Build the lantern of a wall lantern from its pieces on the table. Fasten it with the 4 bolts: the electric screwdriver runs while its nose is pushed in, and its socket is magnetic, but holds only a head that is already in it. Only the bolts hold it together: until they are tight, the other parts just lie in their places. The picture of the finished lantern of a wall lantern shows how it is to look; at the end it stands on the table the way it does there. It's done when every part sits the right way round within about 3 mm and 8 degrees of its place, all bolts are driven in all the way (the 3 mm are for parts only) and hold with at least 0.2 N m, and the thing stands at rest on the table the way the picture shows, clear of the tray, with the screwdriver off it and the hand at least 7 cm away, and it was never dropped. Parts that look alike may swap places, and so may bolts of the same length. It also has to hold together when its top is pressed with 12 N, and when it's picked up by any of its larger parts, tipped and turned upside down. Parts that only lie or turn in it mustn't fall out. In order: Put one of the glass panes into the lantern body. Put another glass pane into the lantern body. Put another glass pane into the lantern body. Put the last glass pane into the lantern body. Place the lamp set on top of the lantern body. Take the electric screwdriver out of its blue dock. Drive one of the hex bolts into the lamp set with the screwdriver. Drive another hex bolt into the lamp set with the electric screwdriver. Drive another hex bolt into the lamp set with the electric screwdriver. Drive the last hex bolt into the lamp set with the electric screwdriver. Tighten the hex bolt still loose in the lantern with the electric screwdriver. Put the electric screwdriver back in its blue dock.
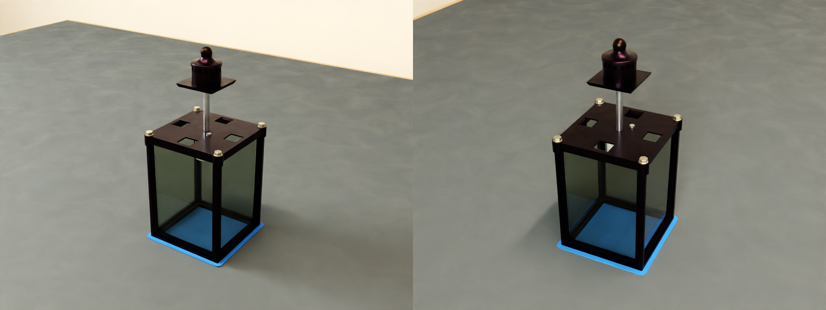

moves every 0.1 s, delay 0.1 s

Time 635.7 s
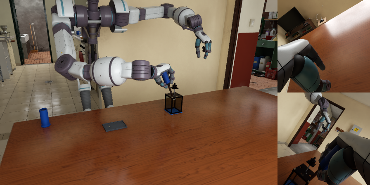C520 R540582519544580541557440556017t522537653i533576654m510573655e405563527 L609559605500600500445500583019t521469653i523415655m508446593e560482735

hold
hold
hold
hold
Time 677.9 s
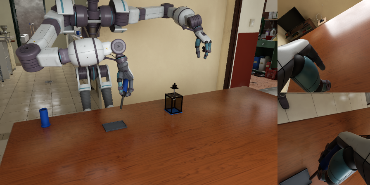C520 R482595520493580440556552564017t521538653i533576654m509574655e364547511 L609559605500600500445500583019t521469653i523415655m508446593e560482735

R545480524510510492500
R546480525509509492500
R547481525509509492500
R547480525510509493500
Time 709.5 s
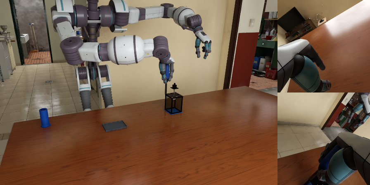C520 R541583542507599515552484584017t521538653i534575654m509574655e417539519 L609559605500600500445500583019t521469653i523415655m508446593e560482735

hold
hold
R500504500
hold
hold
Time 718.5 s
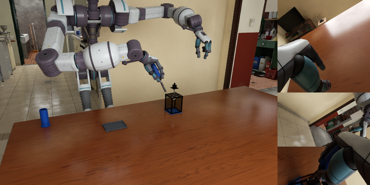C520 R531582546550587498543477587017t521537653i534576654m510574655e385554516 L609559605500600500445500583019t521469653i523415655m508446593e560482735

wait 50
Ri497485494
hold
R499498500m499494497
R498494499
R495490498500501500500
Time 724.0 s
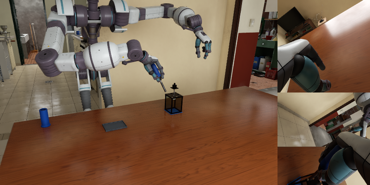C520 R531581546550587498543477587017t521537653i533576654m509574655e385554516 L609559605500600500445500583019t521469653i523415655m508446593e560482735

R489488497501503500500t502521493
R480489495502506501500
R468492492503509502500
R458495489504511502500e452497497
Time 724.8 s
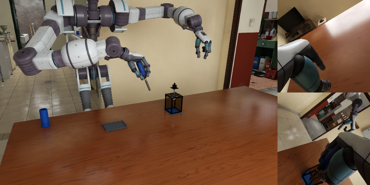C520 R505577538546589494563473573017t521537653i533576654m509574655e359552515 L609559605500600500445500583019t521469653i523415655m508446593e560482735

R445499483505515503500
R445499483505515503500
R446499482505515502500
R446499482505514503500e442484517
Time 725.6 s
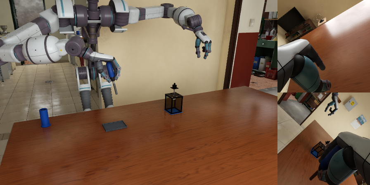C520 R462576523536593489588470537017t521537653i533576654m509574655e311542526 L609559605500600500445501583019t521469653i523415655m508446593e560482735

R446501483505514503500e450471526
R447501483505514502500
R447502482505514503500
R447504482505515503500
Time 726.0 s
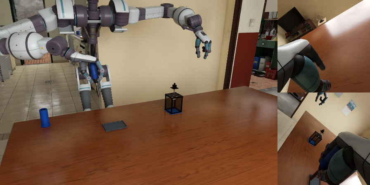C520 R440577515530595489594472516017t521537653i533576654m509574655e291532536 L609559605500600500445501583019t521469653i523415655m508446593e560482735

R447502481505515503500
R447501480505514503500
R447500480504514503500
R447500480504514503500
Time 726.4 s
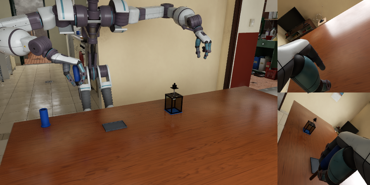C520 R418578507525596490597475495017t521537653i533576654m509574655e276519548 L609559605500600500445501583019t521469653i523415655m508446593e560482735

R447500481505515503500
R447501481505515502500
R448502480504514502500
R449502480504513503500
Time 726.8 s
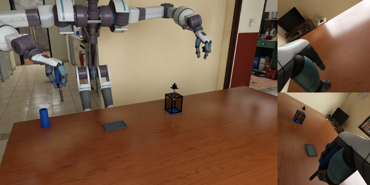C520 R400578500520598492595478476017t521538653i533576654m509574655e266505560 L609559605500600500445501583019t521469653i523415655m508446593e560482735

R455501482504512503500
R463500486503510502500
R474499490502507502500
R484498494501504501500
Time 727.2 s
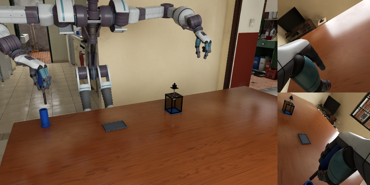C520 R380579493516599494589483459017t520538653i533576654m509574655e261494567 L609559605500600500445500583019t521469653i523415655m508446593e560482735

R493499497501502501500
hold
hold
hold
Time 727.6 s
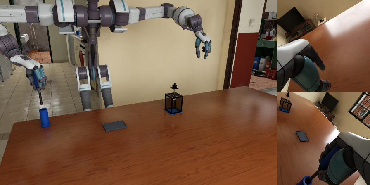C520 R377579491515599495588484456017t520538653i533576654m509574655e261492569 L609559605500600500445500583019t521469653i523415655m508446593e560482735

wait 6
Rt504521494
hold
hold
hold
R501505501
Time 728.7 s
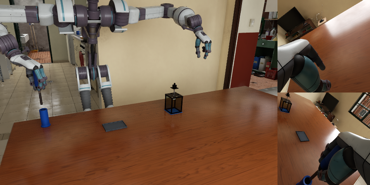C520 R377579491515599494589484456017t521537653i533576654m509574655e261492569 L609559605500600500445500583019t521469653i523415655m508446593e560482735

R501512501499500499500
R501519501
R500521500
R500524500
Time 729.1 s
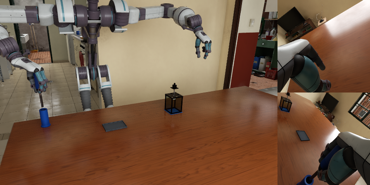C520 R377583492515599494588483456017t521537653i533576654m509574655e261493568 L609559605500600500445500583019t521469653i523415655m508446593e560482735

R500526501
R500529501
R499527500
R500522500
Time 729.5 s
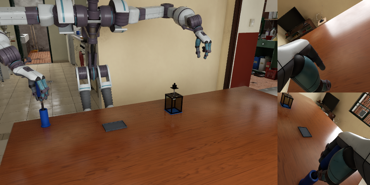C520 R378593492516599494588483456017t521537653i533576654m509574655e262498566 L609559605500600500445500583019t521469653i523415655m508446593e560482735

R500517500
R500512500
R500509501
R501505501
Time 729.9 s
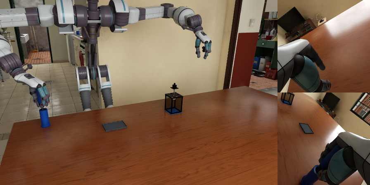C520 R377601491516599494588483456017t521537653i533576654m509574655e263502564 L609559605500600500445500583019t521469653i523415655m508446593e560482735

R501503500
hold
R500500500
hold
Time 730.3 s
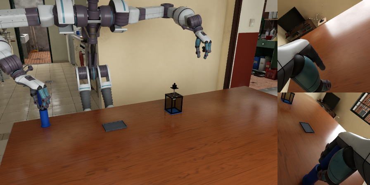C520 R378604492515599494588483456017t521537653i533576654m509574655e264503563 L609559605500600500445500583019t521469653i523415655m508446593e560482735

Rt503521493
hold
R500500500t502514496i499490497m500496498
Rt501503499i500498499m500499499
Rt500499500i500501500m500501500
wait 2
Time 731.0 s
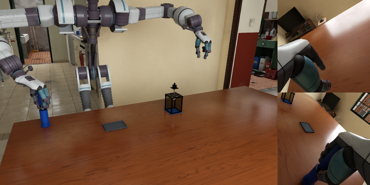C520 R378604492515599494588483456020t521536653i534577654m509575655e264503563 L609559605500600500445500583019t521469653i523415655m508446593e560482735

Rt500501500i499500500
Rt500500499i499501500m500501500
hold
Rt500499499i500502499m500503499
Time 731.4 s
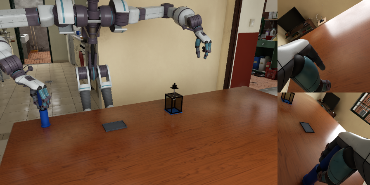C520 R378604492515599494588483456022t520534653i533578654m509575655e264503563 L609559605500600500445500583019t521469653i523415655m508446593e560482735

Rt501499500
Ri500501499m500502499
Rm500501500
Rt500497500i500504500m500506500
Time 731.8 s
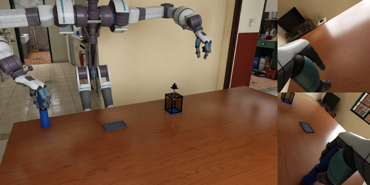C520 R378604492515599494588483456027t521532653i533581654m509579654e264503563 L609559605500600500445500583019t521469653i523415655m508446593e560482735

R500499501t500494500i501509500m500512499
R500498500t500490501i501512501m500514500
R500494500t500489501i501512501m500512501
R500489500t500491501i500509501m500508501
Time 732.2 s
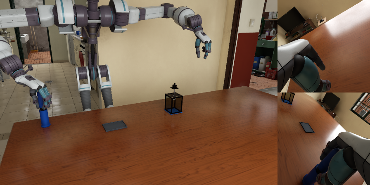C520 R378603492515599494588483456042t521527653i533589654m509590654e264503563 L609559605500600500445500583019t521469653i523415655m508446593e560482735

R501483500t500495500i500504500m500504500
R501476501
R500468500
R499462500
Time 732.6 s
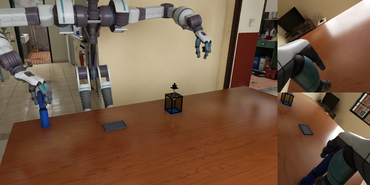C520 R378597492515599494588483456058t521519654i534597655m509597654e263500565 L609559605500600500445500583019t521469653i523415655m508446593e560482735

R500460500
R500459500
R501461500e496488509
R501465500
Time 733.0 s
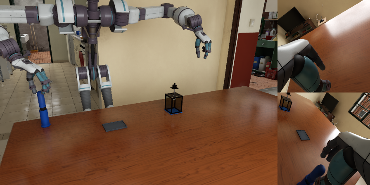C520 R378582492515599493588483456058t521519653i534597655m509597654e261492568 L609559605500600500445500583019t521469653i523415655m508446593e560482735

R501475500
R499484501
R499493500
hold
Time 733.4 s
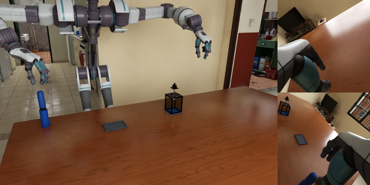C520 R378571492515599493588483456058t521519653i534597655m509597654e260489571 L609559605500600500445500583019t521469653i523415655m508446593e560482735

hold
hold
hold
hold
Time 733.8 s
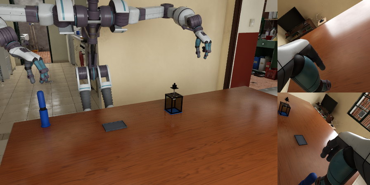C520 R378570492515599494588483456058t521519653i534597655m509597654e260489571 L609559605500600500445500583019t521469653i523415655m508446593e560482735

hold
hold
hold
hold
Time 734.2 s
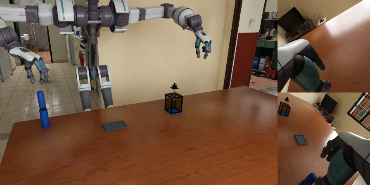C520 R378570492515599494588483456058t521519653i534597655m509597654e260489571 L609559605500600500445500583019t521469653i523415655m508446593e560482735

hold
hold
hold
hold
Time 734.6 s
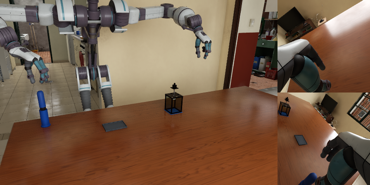C520 R378570492515599494588483456058t521519653i534597655m509597654e260489571 L609559605500600500445500583019t521469653i523415655m508446593e560482735

done
